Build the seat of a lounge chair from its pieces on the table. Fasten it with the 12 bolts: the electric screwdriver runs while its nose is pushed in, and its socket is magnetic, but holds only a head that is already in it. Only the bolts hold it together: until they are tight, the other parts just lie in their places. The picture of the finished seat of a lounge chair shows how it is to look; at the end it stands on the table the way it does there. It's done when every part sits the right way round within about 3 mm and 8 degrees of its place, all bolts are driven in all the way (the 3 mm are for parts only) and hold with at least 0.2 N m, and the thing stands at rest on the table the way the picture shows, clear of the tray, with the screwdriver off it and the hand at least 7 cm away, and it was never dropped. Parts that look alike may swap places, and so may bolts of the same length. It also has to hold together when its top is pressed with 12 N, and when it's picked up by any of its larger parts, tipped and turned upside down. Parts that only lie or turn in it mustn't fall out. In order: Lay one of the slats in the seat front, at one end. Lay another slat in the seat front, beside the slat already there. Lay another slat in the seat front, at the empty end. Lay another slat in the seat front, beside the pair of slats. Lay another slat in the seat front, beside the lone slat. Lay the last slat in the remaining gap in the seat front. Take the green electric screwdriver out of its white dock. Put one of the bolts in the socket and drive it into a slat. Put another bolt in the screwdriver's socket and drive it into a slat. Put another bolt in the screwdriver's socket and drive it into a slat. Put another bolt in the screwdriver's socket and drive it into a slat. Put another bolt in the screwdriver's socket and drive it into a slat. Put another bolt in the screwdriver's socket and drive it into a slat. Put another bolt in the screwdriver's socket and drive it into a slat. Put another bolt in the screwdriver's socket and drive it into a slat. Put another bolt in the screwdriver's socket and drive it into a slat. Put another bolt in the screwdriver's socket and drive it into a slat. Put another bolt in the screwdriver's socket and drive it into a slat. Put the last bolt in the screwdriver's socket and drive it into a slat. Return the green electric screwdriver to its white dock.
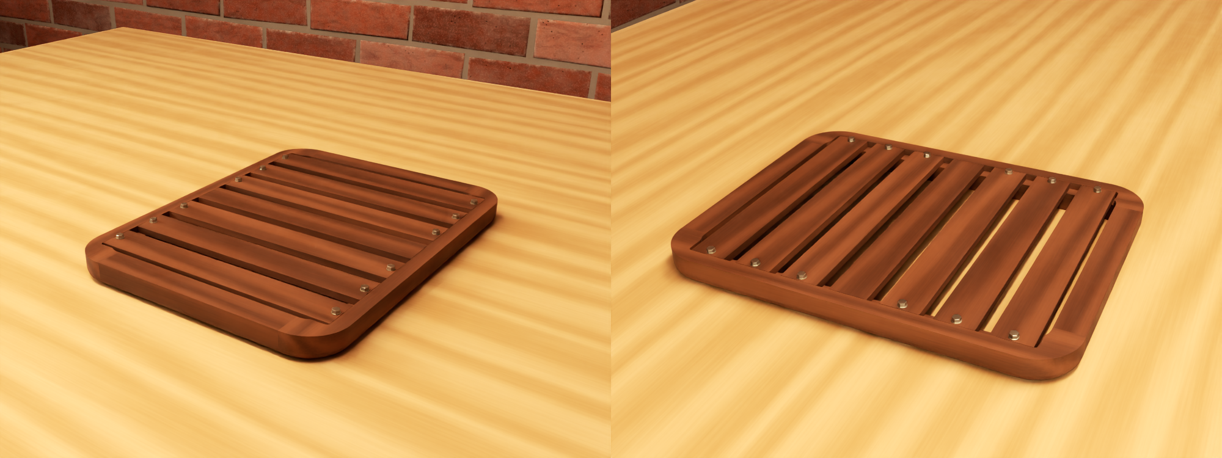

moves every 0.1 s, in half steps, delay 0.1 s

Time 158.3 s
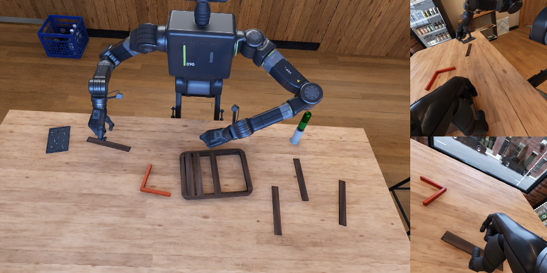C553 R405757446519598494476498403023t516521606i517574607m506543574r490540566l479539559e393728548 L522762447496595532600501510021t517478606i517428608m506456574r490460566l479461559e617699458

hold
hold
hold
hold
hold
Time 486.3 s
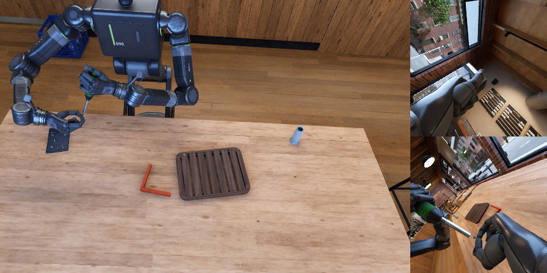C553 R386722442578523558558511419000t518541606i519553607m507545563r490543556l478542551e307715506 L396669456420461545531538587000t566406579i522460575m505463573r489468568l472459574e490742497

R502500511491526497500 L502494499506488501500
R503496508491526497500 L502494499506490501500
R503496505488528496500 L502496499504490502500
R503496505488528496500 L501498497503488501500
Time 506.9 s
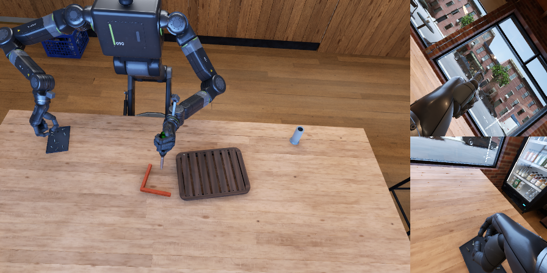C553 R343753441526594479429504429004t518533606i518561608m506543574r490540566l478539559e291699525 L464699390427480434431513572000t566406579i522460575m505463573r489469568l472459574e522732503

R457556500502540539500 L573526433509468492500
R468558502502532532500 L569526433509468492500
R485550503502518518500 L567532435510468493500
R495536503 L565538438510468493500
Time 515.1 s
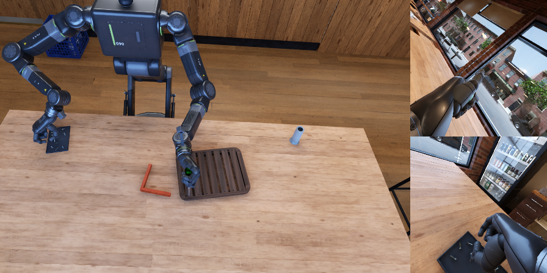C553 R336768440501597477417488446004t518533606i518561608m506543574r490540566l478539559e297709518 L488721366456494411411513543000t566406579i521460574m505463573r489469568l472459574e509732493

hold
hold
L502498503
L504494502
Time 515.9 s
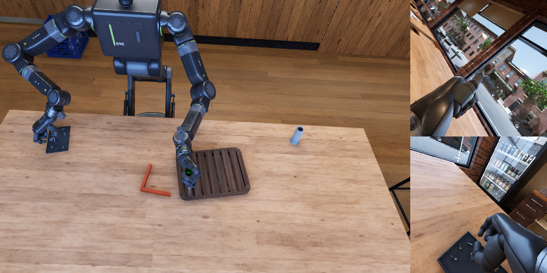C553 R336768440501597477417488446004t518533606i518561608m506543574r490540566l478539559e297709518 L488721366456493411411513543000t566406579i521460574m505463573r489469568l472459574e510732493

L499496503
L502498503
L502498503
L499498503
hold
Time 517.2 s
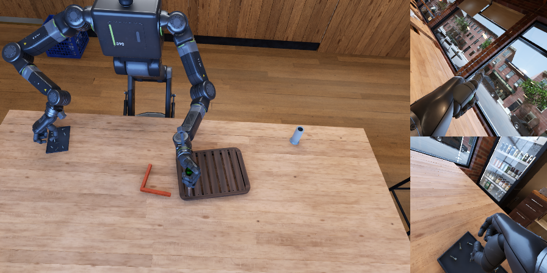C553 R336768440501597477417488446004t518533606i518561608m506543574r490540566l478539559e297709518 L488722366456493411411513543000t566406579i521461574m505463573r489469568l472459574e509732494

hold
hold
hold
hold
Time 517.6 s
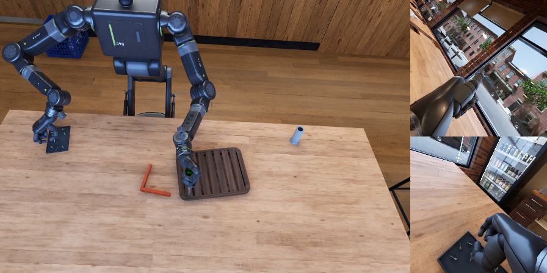C553 R336768440501597477417488446004t518533606i518561608m506543574r490540566l478539559e297709518 L488722366456493411411513543000t566406579i521461574m505463573r489469568l472459574e509732494

hold
hold
hold
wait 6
L500500500
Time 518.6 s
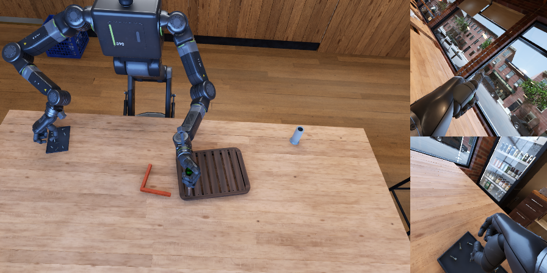C553 R336768440501597477417488446004t518533606i518561608m506543574r490540566l478539559e297709518 L488722366456493411411513543000t566406579i521461574m505463573r489469568l472459574e509732494

L500508500
L499516503r499498495
L499520503
L501522502
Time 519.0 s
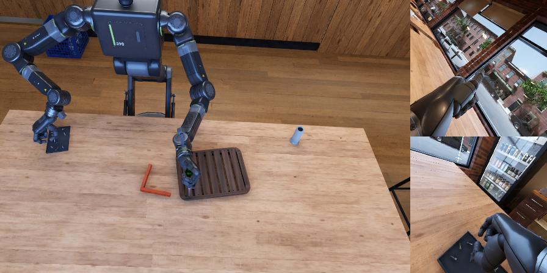C553 R336768440501597477417488446004t518533606i518561608m506543574r490540566l478539559e297709518 L488724366456493411411513543000t566406579i521461574m505463573r489469568l472459574e509732494

L501522502
R500498500
hold
hold
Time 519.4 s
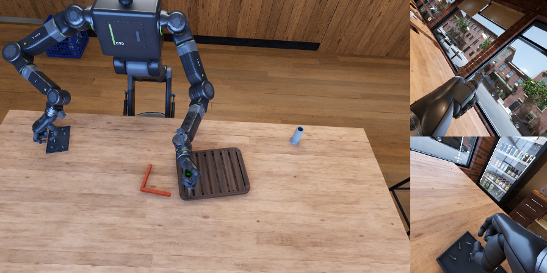C553 R336768441501597477417488446004t518533606i518561608m506543574r490540566l478539559e297709518 L488724366456494411411513543000t566406579i521461574m505463573r489469568l472459574e508732493

hold
L502516503
hold
L502516503
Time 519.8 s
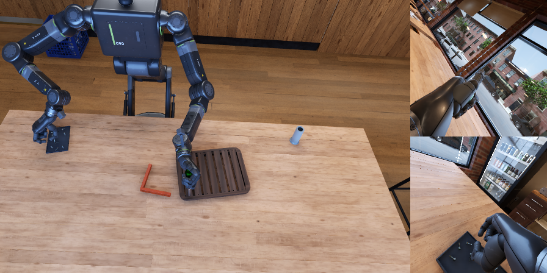C553 R336768441501597477417488446004t518533606i518561608m506543574r490540566l478539559e297709518 L488725366455494411411513543000t566406579i521461574m505463573r489469568l472459574e508733493

hold
hold
hold
hold
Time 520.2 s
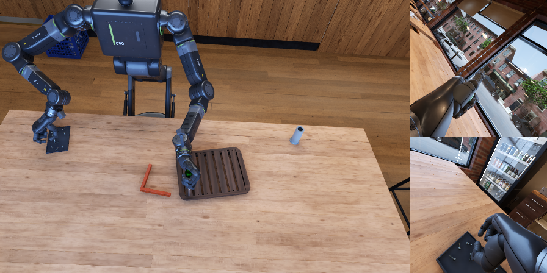C553 R336768441501597477417488446004t518533606i518561608m506543574r490540566l478539559e297709518 L488725366456494411411513543000t566406579i521461574m505463573r489469568l472459574e508733493

L502516503
hold
hold
hold
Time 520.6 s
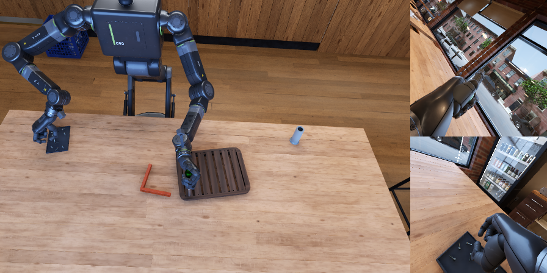C553 R336768441501597477417488446004t518533606i518561608m506543574r490540566l478539559e297709518 L488725366456494411411513543000t566406579i521461574m505463573r489469568l472459574e508733493

L502516503
hold
hold
hold
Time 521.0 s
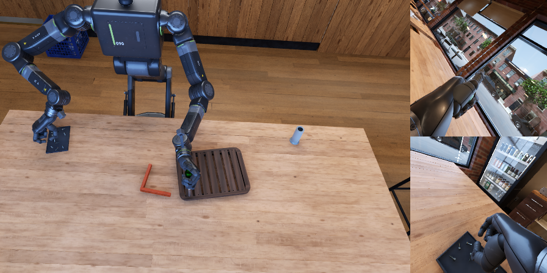C553 R336768441501597477417488446004t518533606i518561608m506543574r490540566l478539559e297709518 L488725366456494411411513543000t566406579i521461574m505463573r489469568l472459574e508733493

L502516503
hold
L502516503
hold
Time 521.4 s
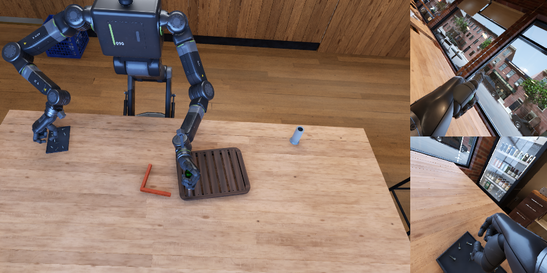C553 R336768441501597477417488446004t518533606i518561608m506543574r490540566l478539559e297709518 L488725365456494411411513543000t566406579i521461574m505463573r489469568l472459574e508733493

hold
L502516503
hold
hold
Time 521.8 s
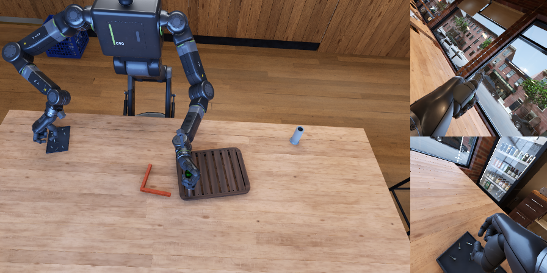C553 R336768441501597477417488446004t518533606i518561608m506543574r490540566l478539559e297709518 L488725365456494411411513543000t566406579i521461574m505463573r489469568l472459574e508733493

L503516505
hold
hold
hold
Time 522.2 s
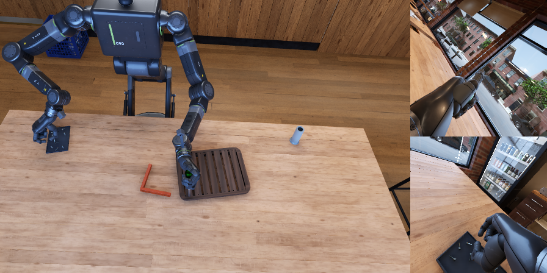C553 R336768441501597477417488446004t518533606i518561608m506543574r490540566l478539559e297709518 L488726366455494411411513544000t566406579i521461574m505463573r489469568l472459574e508733493

hold
L502516503
hold
hold
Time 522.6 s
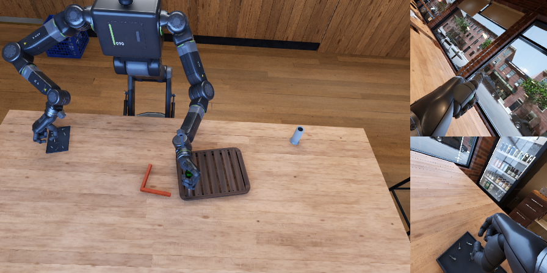C553 R336768441501597477417488446004t518533606i518561608m506543574r490540566l478539559e297709518 L488726366456494410411513543000t566406579i521460575m505463573r489469568l472459574e508733493

Lm500498493
hold
hold
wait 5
Le352570523
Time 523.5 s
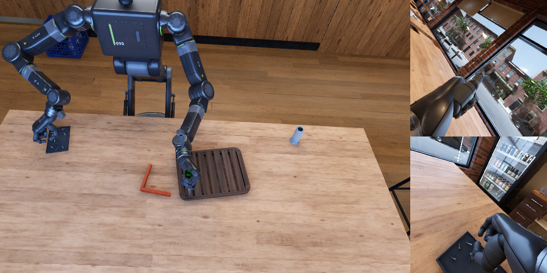C553 R336768441501597477417488446004t518533606i518561608m506543574r490540566l478539559e297709518 L488726366455494411411513544000t566406579i521461574m505463573r489469568l472459574e508733493

Le352570523
Lr500498495e374556520
hold
hold
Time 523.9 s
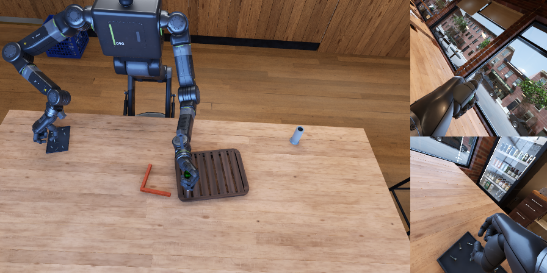C553 R336768440501597477417488446004t518533606i518561608m506543574r490540566l478539559e297709518 L487726365455493411411513544000t566406579i521460574m505463573r489469568l472459574e488741495

hold
hold
hold
Ll500501497
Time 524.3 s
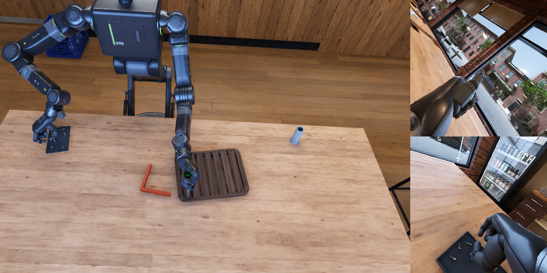C553 R336768441501597477417488446004t518533606i518561608m506543574r490540566l478539559e297709518 L487725365456492411411513543000t566406579i521461574m505463573r489469568l472459574e488741496

hold
hold
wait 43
L506512506
L508506504
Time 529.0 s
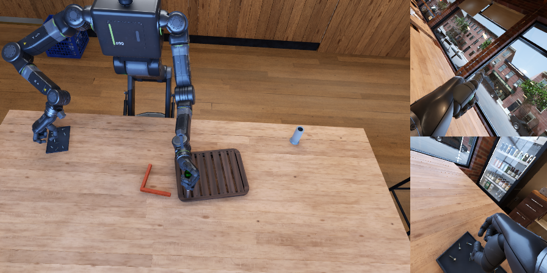C553 R336768441501597477417488446004t518533606i518561608m506543574r490540566l478539559e297709518 L487725365456492411411513543000t566406579i521461574m505463573r489469568l472459574e489741496

L518504502503500508500e509502503
L529504500503500515500
L545506499505500523500e525494498
L554510495508500531500e536488496
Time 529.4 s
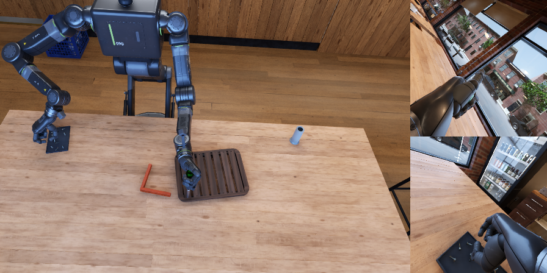C553 R336768440501597477417488446004t518533606i518561608m506543574r490540566l478539559e297709518 L491724365456489411410506544000t566406579i521461574m505463573r489469567l472459574e490741495

R503502501 L559514492509500535500e549484494
R504508499 L559518492509500535500
R504512499 L561520494510500534500
R504514499 L559516495509500532500
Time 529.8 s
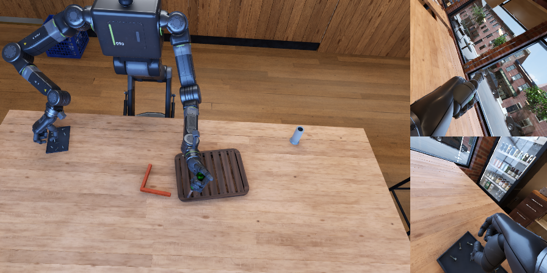C553 R336769440501597477417488446004t518533606i518561608m506543574r490540566l478539559e298710518 L502725363459483410411483543000t566406579i521461574m505464572r489469567l472459574e499737494

R504514499 L542514499507500522500
R505514497 L521508503
R503512498498500501500 L506498506
R503514501 L502490506
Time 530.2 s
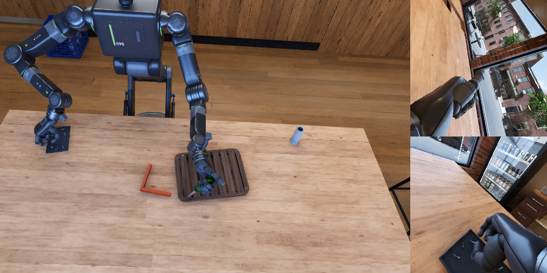C553 R337772439501597477417488446004t518533606i518561608m506543574r490540566l478539559e299712517 L508726362462480410415470543000t566406579i521461574m505464572r489469567l472459574e503735493

R504512502 L503478505
R504510502 L502468503
R504512502 L503458501r500498495
R503516501 L500460500
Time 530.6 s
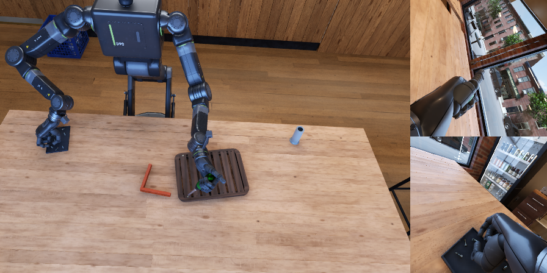C553 R337775439501597477417488446004t518533606i518561608m506543574r490540566l478539559e299713517 L509723363461481410414471543000t566406579i521461574m505464572r489469567l472460574e507734494

R502516499 L500464500
R500514500 L501470502
hold
L501492502
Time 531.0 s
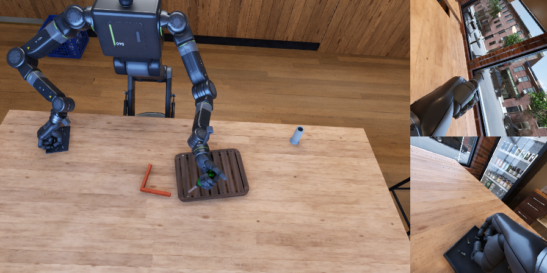C553 R338777439501597477417488446003t518534605i518561608m506543574r490540566l478539559e300715517 L509716363461481410414471543000t566406579i521461574m505464572r489469567l472460574e512730493

R498506501t499499502
Rt499501502i500497500
Rt500500501i500498499
R497508502t501503500i501496498m500500498r500500498l501500499
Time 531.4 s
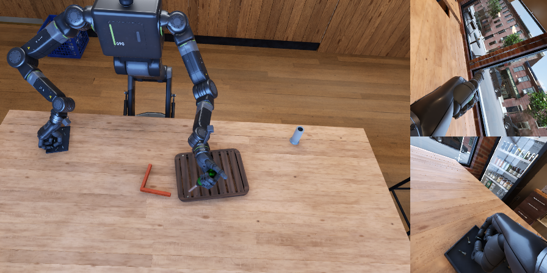C553 R338778439501597477417488446001t518535605i518559608m506543574r490540566l478539559e301715517 L509715362461481410414471543000t566406579i521461574m505464572r489469567l472460574e512730493

Rt501505499i501495497m500500497r500500497l501500497
Ri501495498m500500497r500500497
Rm500500497r500500497l500500498
Rt499502500i500497500m500500497r500500497l500500498
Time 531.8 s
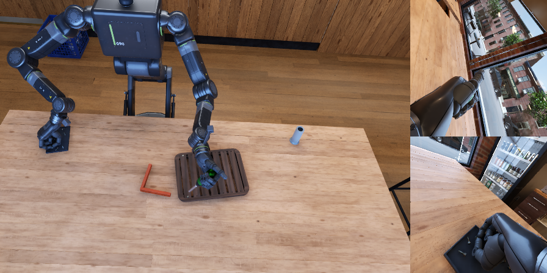C553 R338778439501597477417488446000t519540604i519554605m506543571r490540563l479539556e301715517 L509715362461481410414471543000t566406579i521461574m505464572r489469567l472460574e512730493

Rm500500497r500500497l500501498
Rt499502500i500497500m500500497r500500497l501501498
R499506506t500503499m500500497r500501497l500501498
Ri501496499m500500497l500501498e501496497
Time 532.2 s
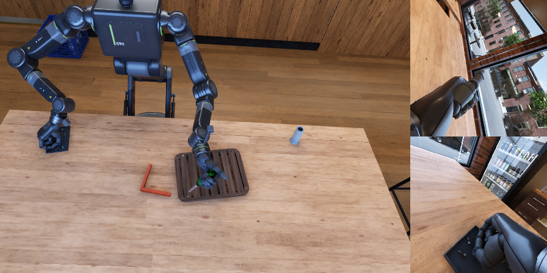C553 R338778439501597476417487446000t518540604i519554606m506543567r490540559l479540554e301715517 L509716362461481410414471543000t566406579i521461574m505464572r489469567l472460574e512730493

R499502506t500504499m500500497r500501498l500500498
R499496506m500501498r500501498l500501498
R499490503m500501498
R499484503m500501499r499501499
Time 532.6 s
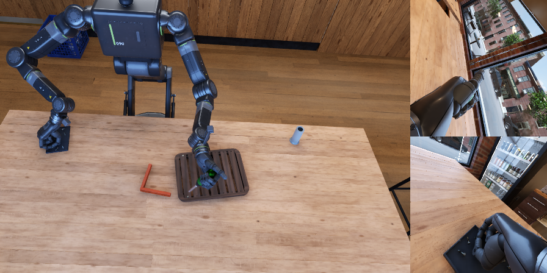C553 R338777439501597477417488446000t518540605i520553607m506544564r490542557l478542551e300714516 L509716362461481410414471543000t566406579i521461574m505464572r489469567l472460574e512730493

R499478503t500505498i500495498m500501499r499501499
R499478503
R501484502
Ri501495497r500501500
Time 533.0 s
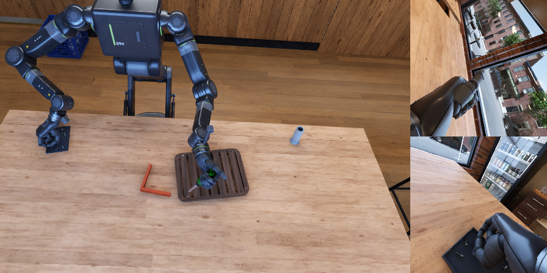C553 R338774439501597477417488446000t518540605i519553607m506545563r490543556l478542551e300712517 L509715362461481410414471543000t566406579i521461574m505464572r489469567l472460574e512730493

hold
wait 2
Rt501505497
hold
hold
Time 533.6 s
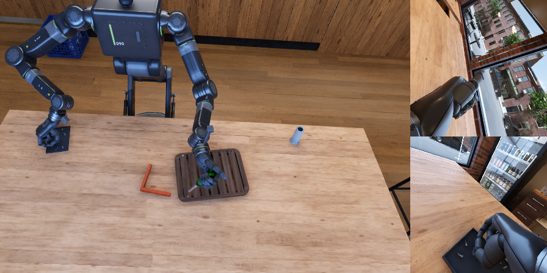C553 R338774439501597477417488446000t518540605i519553607m506545563r490543556l478542551e300712517 L509715362461481410414471543000t566406579i521461574m505464572r489469567l472460574e512730493

hold
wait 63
Rt502505498
hold
hold
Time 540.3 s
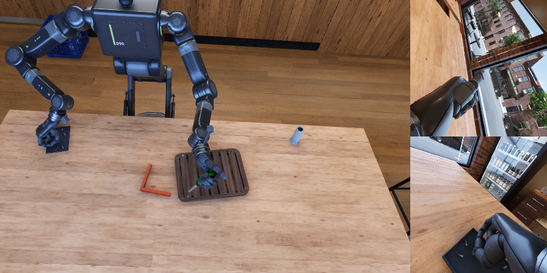C553 R338774439501597477417488446000t519540606i519553607m506545563r490543556l478542551e300713517 L509716362461481410414471543000t566406579i521461574m505464572r489469567l472460574e512730493

R499494503t501505497 L498494504
R501474502 L489484512497504499500
R503454501 L473472525494510499500
R506442501499494496500 L453466541492518498500
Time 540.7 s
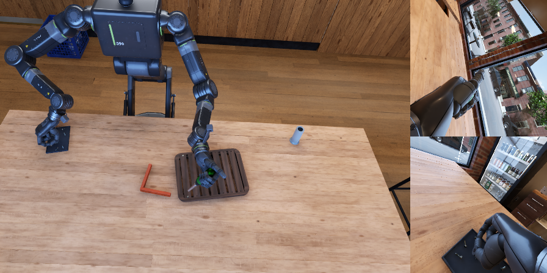C553 R338770439501597477417488446000t519540606i519553607m506545563r490543556l478542551e299711517 L507713364459480411415472546000t566406579i521461574m505464572r489469567l472460574e513731495

R508442502500488488500 L434464553490526499500
R507446503499484484500 L426468558487528499500e534508537
R509448503498482482500 L421468559484530498500
R511458502500480481500 L420468557484530498500e528502527
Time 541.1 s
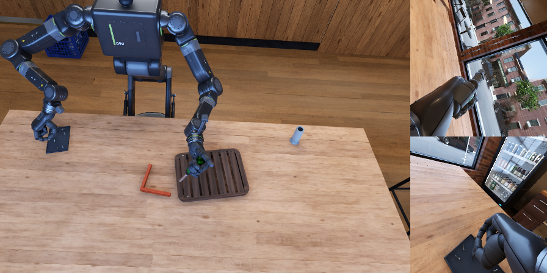C553 R340759440512597477421495438000t519540606i519553607m506545563r490543556l478542551e294705520 L492707376444473422425477562000t566406579i521461574m505464572r489469567l472460574e519733502

R514468500499480479500 L424466555487530499500r500498495
R516476502499480479500t500505497 L424466555487530499500
R515478505499480479500 L423466558486530497500e510504519
R513480506498480482500 L423466558486528497500e504508517
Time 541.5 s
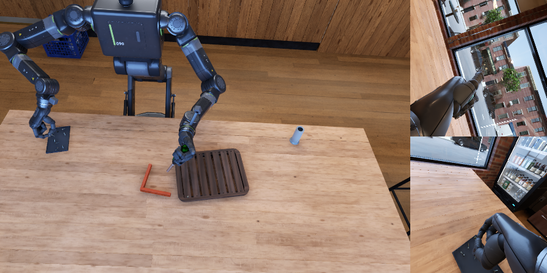C553 R343754440527594479430504428000t519540606i519553607m506545563r490543556l478542551e291699525 L476701387430467437438484577000t566406579i521461574m505464572r489469567l472460574e522734506

R512480504498480482500 L425466557484528498500e499508513
R514482503498482482500 L425468557486530500500
R513482501498482482500 L424470555486530497500
R513484501499482484500 L422468556486530497500
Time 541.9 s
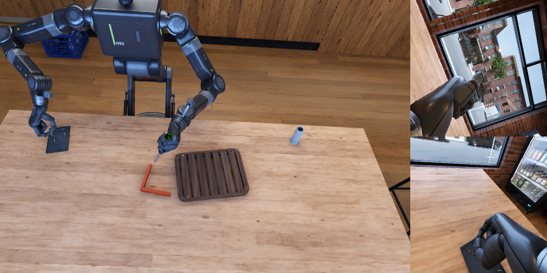C553 R346750441541589482441511420000t519540606i519553607m506545563r490543556l478542551e289695529 L461695399419462456455493589000t566406579i521461574m505464572r489469567l472460574e522735508

R511486502499484484500 L420468557486528497500
R510486501499486484500 L423466558486528500500
R510488501498486487500 L427466557484528498500
R512488500498484487500 L427466557486530497500
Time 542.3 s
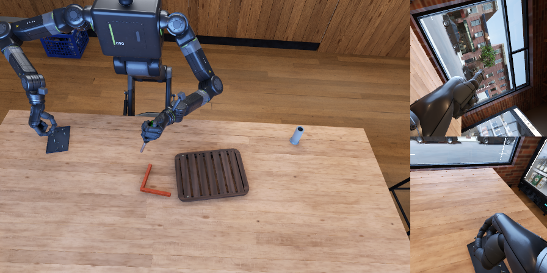C553 R348748441552585487452516414000t519540606i519553607m506545563r490543556l478542551e288693531 L445689412412459476472502596000t566406579i521461574m505464572r489470567l472460574e518738508

R513488501498484487500 L425466557486528497500
R513488501500486486500 L423468558486530497500
R511488502500486486500 L423470558484528498500
R510488501498486487500 L422466556484528498500
